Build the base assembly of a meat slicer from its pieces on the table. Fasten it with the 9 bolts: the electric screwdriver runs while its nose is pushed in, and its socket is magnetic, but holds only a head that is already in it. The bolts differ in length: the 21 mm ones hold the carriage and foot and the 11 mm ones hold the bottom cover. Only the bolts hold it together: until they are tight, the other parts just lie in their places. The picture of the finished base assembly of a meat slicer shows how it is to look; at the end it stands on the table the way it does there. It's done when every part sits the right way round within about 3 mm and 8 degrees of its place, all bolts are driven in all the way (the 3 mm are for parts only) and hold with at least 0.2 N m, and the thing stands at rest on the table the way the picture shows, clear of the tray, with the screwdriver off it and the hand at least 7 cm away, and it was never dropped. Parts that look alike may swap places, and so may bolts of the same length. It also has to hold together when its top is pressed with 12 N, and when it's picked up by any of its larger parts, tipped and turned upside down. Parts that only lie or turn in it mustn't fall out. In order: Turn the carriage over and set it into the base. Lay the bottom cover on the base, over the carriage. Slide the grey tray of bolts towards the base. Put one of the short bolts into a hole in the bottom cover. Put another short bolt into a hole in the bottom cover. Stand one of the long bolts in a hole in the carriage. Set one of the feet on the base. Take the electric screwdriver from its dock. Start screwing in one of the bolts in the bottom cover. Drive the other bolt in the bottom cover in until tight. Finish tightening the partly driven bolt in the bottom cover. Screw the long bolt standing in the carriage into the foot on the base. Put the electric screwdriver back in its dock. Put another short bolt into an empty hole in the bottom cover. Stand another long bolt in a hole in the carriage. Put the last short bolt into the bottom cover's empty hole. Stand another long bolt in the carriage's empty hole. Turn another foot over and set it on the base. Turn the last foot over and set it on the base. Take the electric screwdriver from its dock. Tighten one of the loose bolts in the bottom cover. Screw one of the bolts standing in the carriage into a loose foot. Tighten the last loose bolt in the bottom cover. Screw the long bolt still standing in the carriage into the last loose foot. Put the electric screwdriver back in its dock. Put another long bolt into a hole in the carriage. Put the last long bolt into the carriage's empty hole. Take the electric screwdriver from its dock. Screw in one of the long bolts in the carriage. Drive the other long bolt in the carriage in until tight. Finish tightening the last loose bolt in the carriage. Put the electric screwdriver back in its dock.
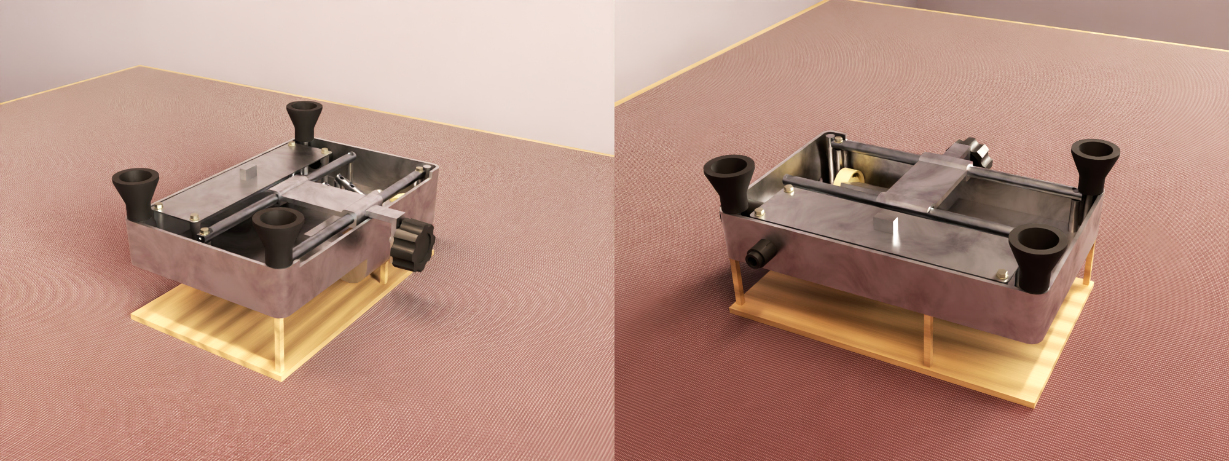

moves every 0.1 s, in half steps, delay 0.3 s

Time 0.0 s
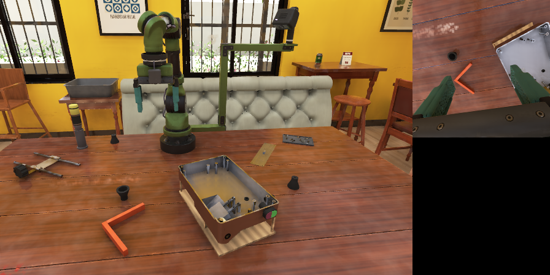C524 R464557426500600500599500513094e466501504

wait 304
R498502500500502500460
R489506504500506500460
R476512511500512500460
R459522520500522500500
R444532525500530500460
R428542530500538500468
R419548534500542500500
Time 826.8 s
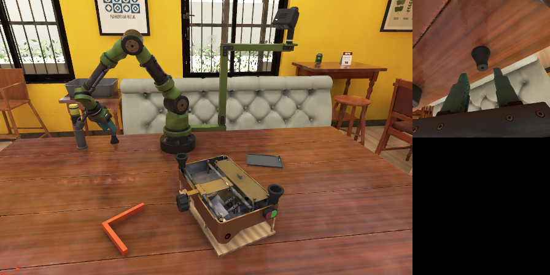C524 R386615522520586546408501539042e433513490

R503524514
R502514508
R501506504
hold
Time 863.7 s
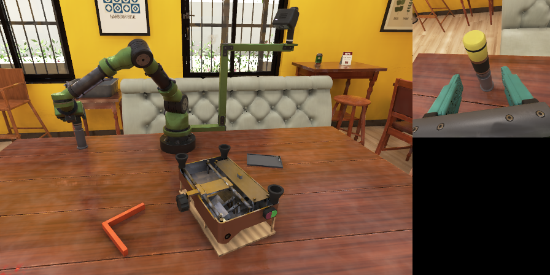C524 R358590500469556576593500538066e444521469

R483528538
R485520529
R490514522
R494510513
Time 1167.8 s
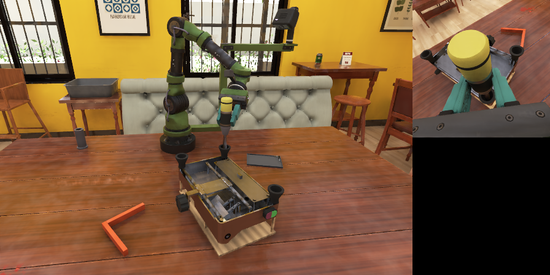C524 R516572441469556423407501538037e473500513

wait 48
R498502500
R498492498
R498480498
R495462497
R493444495500502500500
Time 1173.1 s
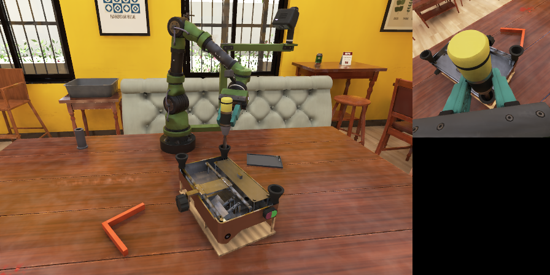C524 R516572441469556423408501538037e473500513

R484432491498506498500
R473424485496510499500
R462420481493514497500
R450416475493516497500
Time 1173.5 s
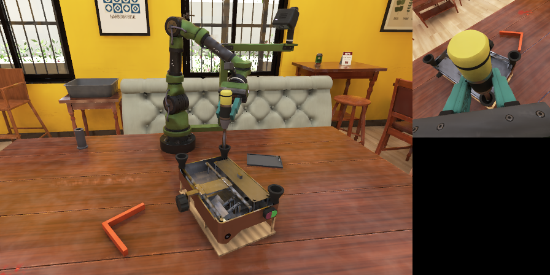C524 R515565440468557425408500539037e470500516

R446414472493518497500
R441414471491520498500
R440416473491520498500
R434420474491522498500
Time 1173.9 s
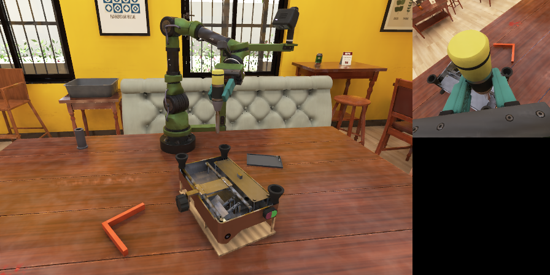C524 R507547436462556426412503548037e465500520

R428428477491524498500
R423434480491524496500
R417436483491524496500
R413440484491526498500
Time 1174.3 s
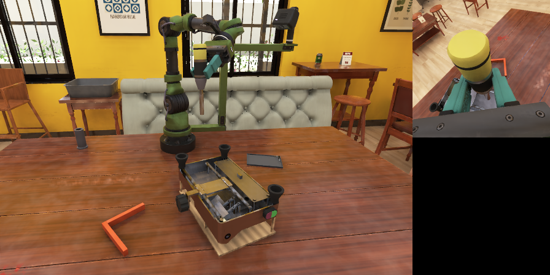C524 R493529430452553430421509561037e463500523

R410446489491528498500
R407452493493528497500
R404456498493528497500
R401460503493528497500
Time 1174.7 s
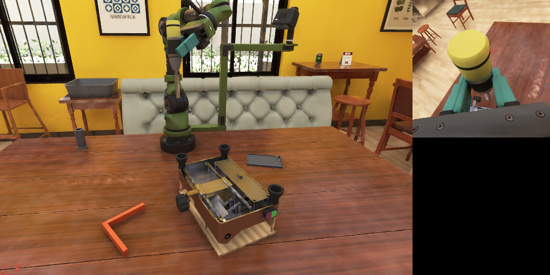C524 R475515427441551437435515574037e463500524

R400466507495528495500e495500493
R400472511495530495500
R401480517495530497500
R397486526498530498500
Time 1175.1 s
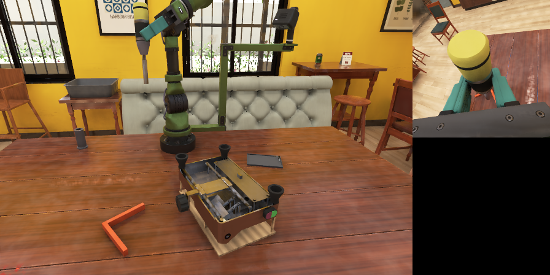C524 R453505426430550449453521586037e463500523

R398490530497530496500
R401496533497530496500
R404504539499530496500
R405510545499530496500
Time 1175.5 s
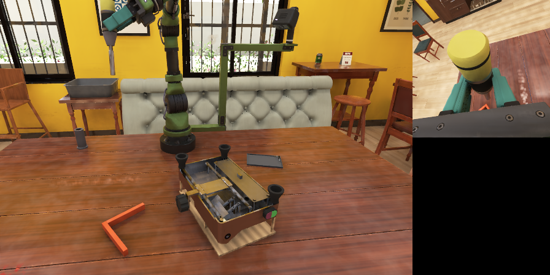C524 R430501430422551465475524594037e463500522

R408518550499528496500
R412526552502528498500
R417530555502528498500
R423534558503528495500
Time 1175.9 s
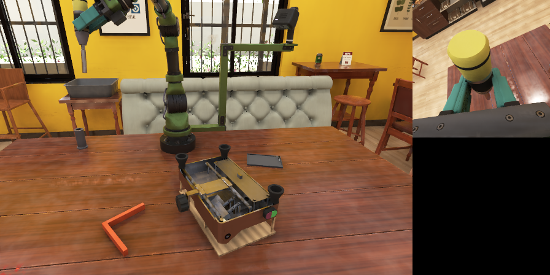C524 R408502439418554484498526597037e463500520

R426540561503528495500
R429546563504528497500
R433548566506526497500
R440552567505526495500
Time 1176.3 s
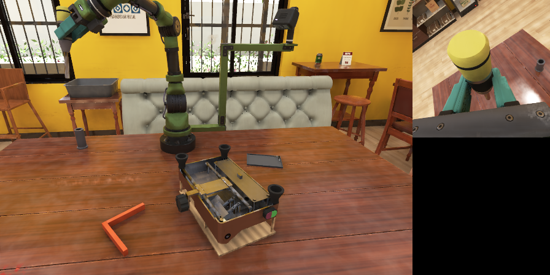C524 R389509452418557502520524595037e463500520

R446556567505526495500
R450558569507524497500
R454562568507524497500
R458564567507524497500
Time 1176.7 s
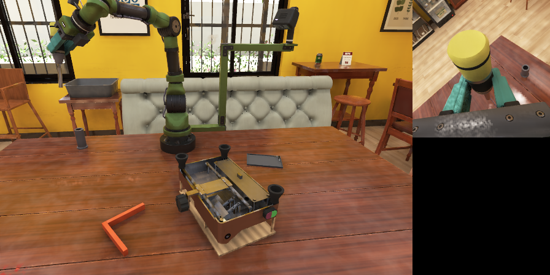C524 R374520466422560521540520589037e462500518

R463566564507522497500
R467570563507520497500
R473574562507520497500
R480578563507518497500
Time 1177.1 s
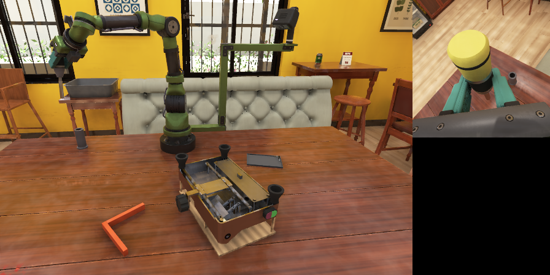C524 R364535482430560539557514581037e461500512

R481582561507516497500
R483584560507516497500e480516439
R484576556507516497500
R486564545507514497500
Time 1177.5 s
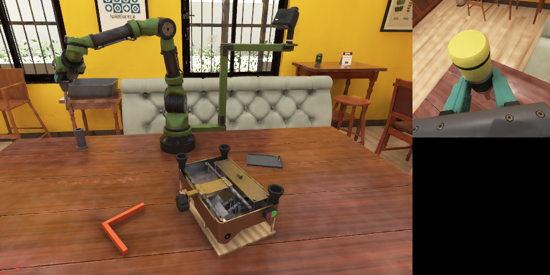C524 R358551496439560552569508572037e459501504

R490550532506510497500
R492534522504506499500
R496516513502504500500
R498504502
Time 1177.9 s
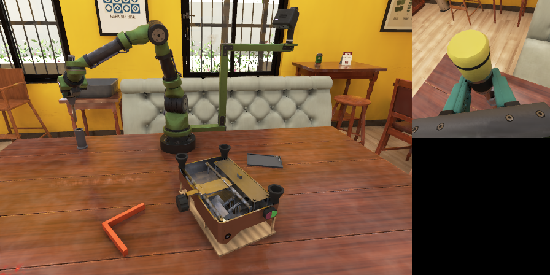C524 R354569509448558562577501563037e454505491

hold
hold
hold
hold
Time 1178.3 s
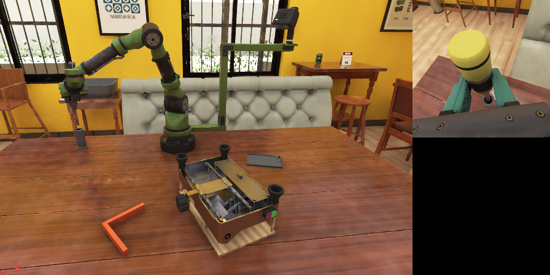C524 R353574512450558565580500561037e451507487

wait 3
R500500500
R500506500
R500514500
R500530500
R500546498
R500562498
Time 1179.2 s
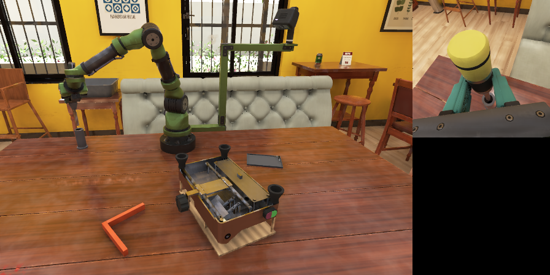C524 R353574512451558565580500561037e450507487

R500572500
R500570500
R502562500
R500544500
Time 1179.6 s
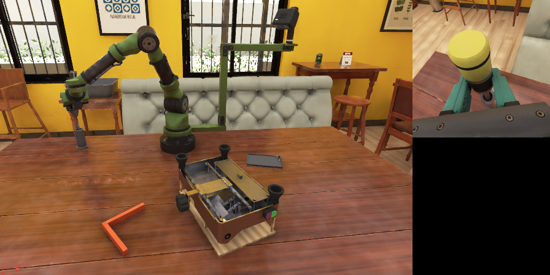C524 R353585512450557565580500561037e447511482

R500528500
R502516500
R502510500500500500529
hold
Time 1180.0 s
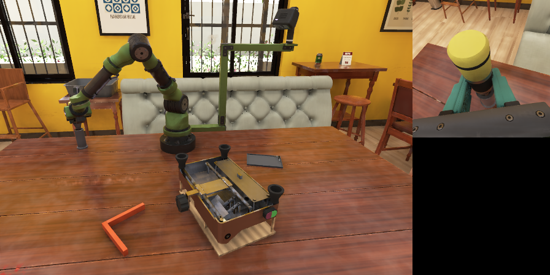C524 R353598512450557565580500561037e442517475

hold
hold
hold
hold
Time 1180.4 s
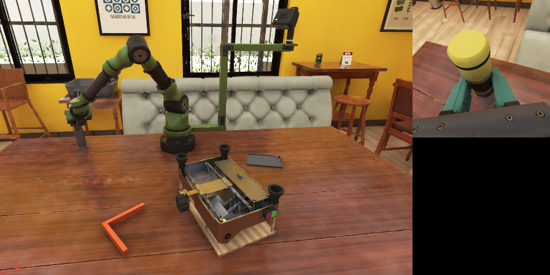C524 R353600512450557565579500561037e441518473

hold
hold
hold
hold
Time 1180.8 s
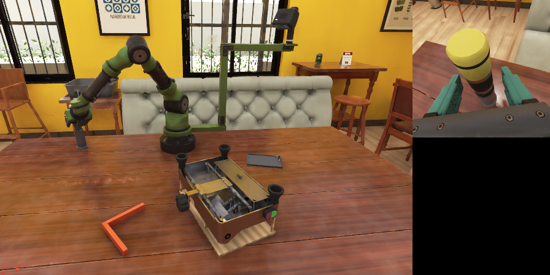C524 R353601512450557565579500561066e441518473

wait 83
R502498498
R506492491
R515484481
R521476472
R531472461502496498460
R543472451503488493460
R554480443506478489460
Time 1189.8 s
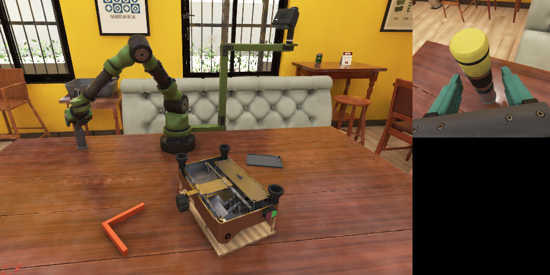C524 R354599510450557565579500561066e443517474

R561490437511468484500
R569500434514462479460
R575506433516456477465
R577510436518454478500
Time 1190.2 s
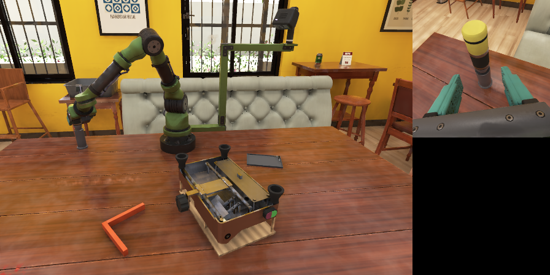C524 R363593499447558561573495568062e453511479

R580514440518454478500
R585516443518456478500
R587518446519456480500
R588520450517456482500
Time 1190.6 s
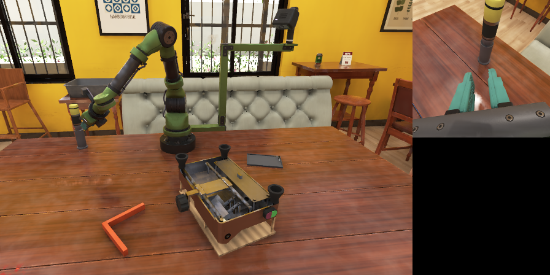C524 R380594484438561550545476586026e462506487

R591520454517458482500
R594520459517458482500
R595518465517458482500
R596518467517460482500
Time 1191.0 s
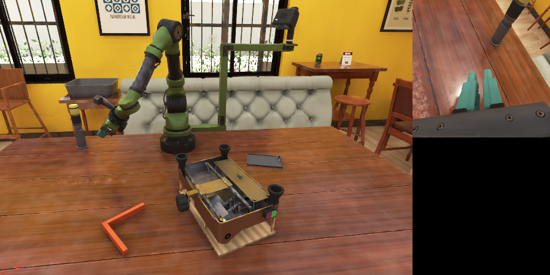C524 R399598472433565536509459591013e467503495

R598520471517460482500
R599520475515460485500
R599518477515460485500
R602518480515462485500
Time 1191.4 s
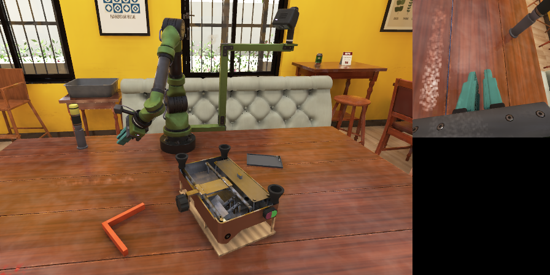C524 R420601464432569522475448582013e470502500

R605518484515462485500
R606518488516460487500
R604518492516460487500
R605518496516462487500
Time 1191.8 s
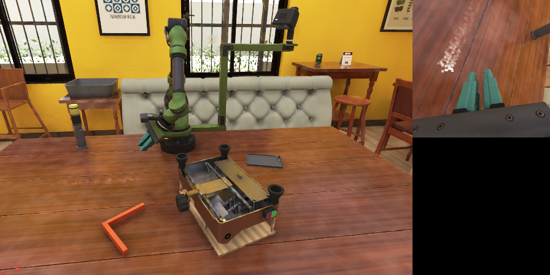C524 R442605459434575510446444563013e473502501

R606516498516462487500
R606516502516460487500
R609516505515460485500
R608514510515460485500
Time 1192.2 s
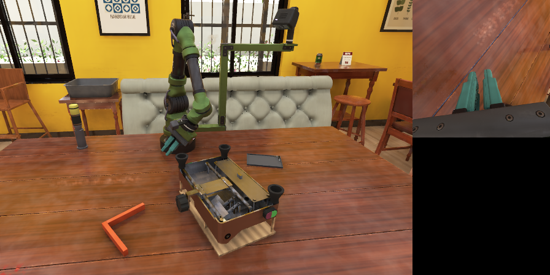C524 R465609457440580500425444536013e478502500

R609512514516460487500
R609510518514460487500
R606510520514460487500
R604510523514460487500
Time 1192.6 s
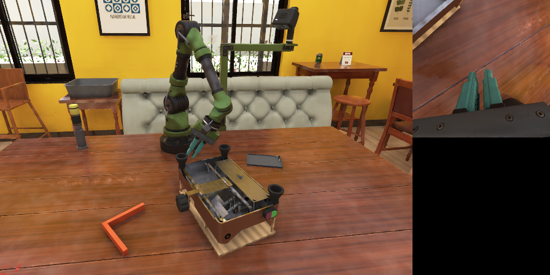C524 R488612458449586493414449504013e483504499

R603510525516460487500
R601508527516460487500
R600506532514458487500
R599504536514458487500e531512500
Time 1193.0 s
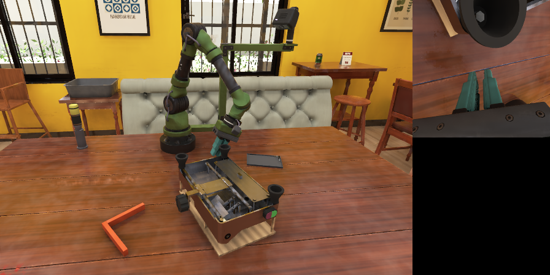C524 R512614462460591488414458471013e489506498

R599504540514458487500
R598504542513456485500
R597504547515456485500
R595502549515456485500
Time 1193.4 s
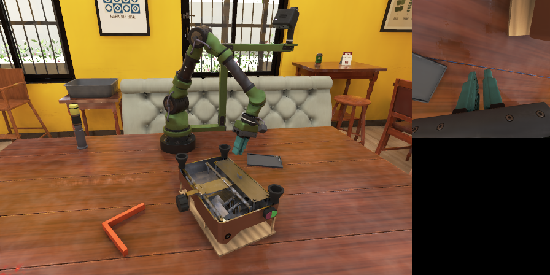C524 R534615469472595488425471441013e496508496

R592502554515456483500
R586504553513458485500e523528463
R577504548512462488500e520540435
R560502535510470488500e514542434
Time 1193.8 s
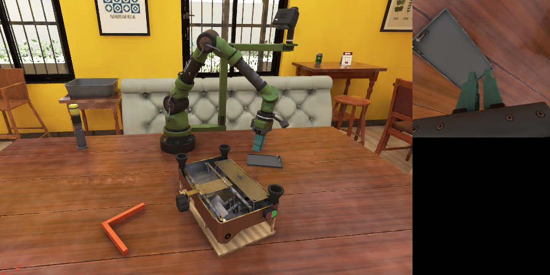C524 R556616479487599491447486416013e502512494

R539500523509480492500e509534449
R523500514505490495500e506524468
hold
hold
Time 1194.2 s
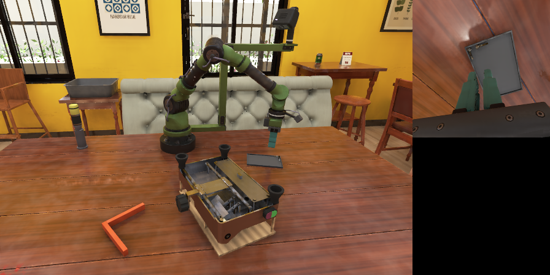C524 R573617489498600498473498404013e507520483

hold
hold
hold
hold
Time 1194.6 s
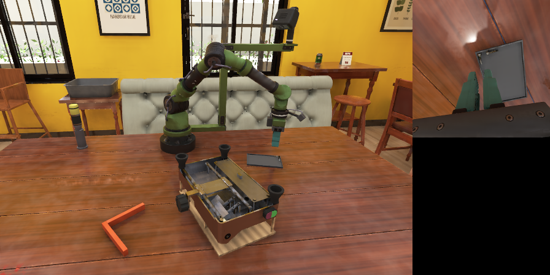C524 R576617491500600500477500403013e508523479

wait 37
R504504499
R512510498
R520516496500498500500
R526522495e524530487
R531524494500498500500e527538483
R531526494500498500500e527540483
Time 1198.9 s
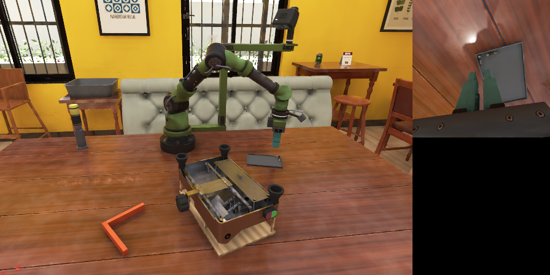C524 R577618491500600500477500403013e509524479

R527526495498498500500e524538485
R526524495
R518522497500498500500
R507520497
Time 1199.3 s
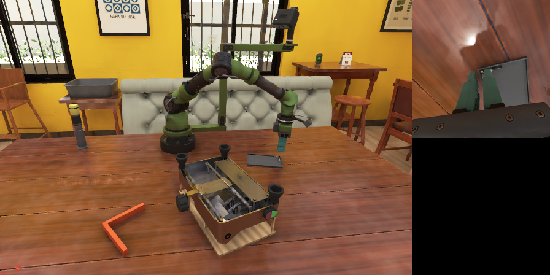C524 R583623489500600501479500402013e515532476

R500516500
R494514501
R490508502e494502489
R488504502
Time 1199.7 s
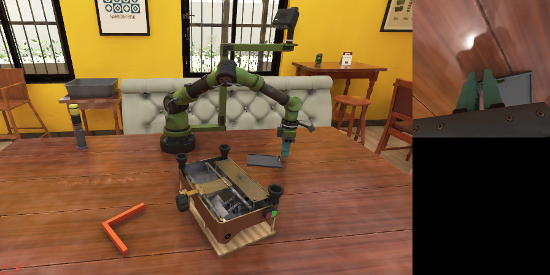C524 R587628489499600500480500402013e518537475

R490500502
R492500502
hold
hold
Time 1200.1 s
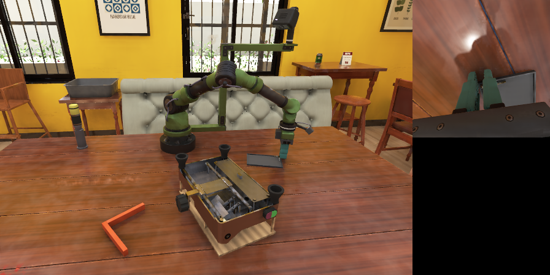C524 R585630489500600500480500402013e518538473

R500500500500500500497
R500500500500500500508
hold
hold
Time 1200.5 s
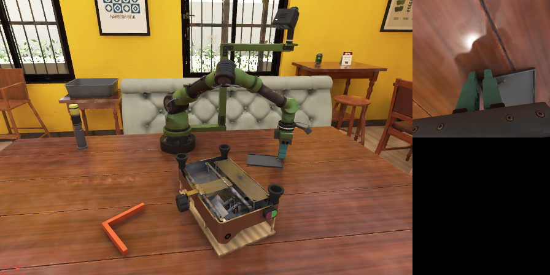C524 R584630489499600500480500402013e517537473

R500500500500500500497
hold
R500500500500500500497
hold
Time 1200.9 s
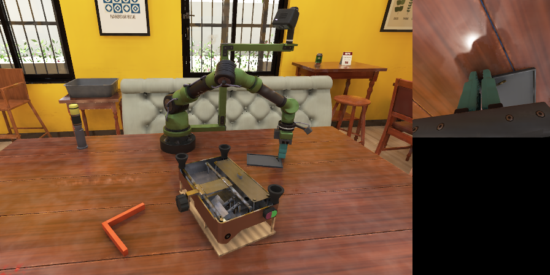C524 R584630489500600500480500402011e517537473

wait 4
R500500500500500500496
R500500500500500500497
hold
R500500500500500500508
hold
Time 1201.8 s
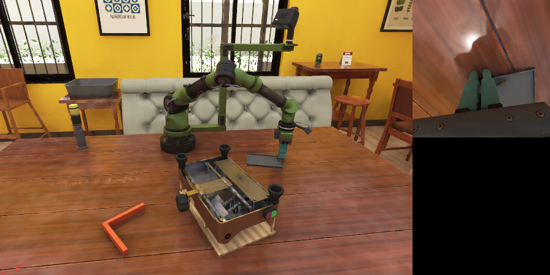C524 R584630489500600500480500402009e517537473

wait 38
R498500498
R495500497
R491500498
R487500496
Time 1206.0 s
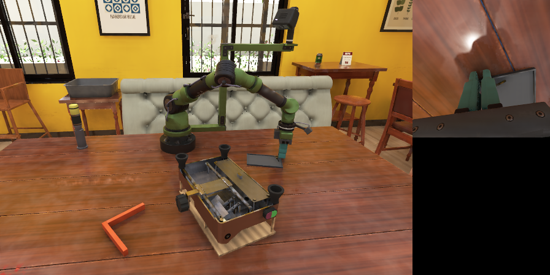C524 R584630489500600500480500402009e517537473

R482500493
R480500494
R480500494
R480498494
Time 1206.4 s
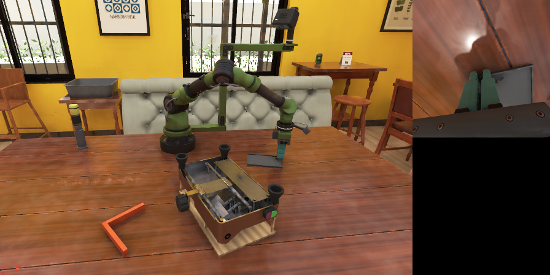C524 R582630488500600500480500402009e516536472

R483498495
R487500496
R493500497500500500514
R498500498500500500504
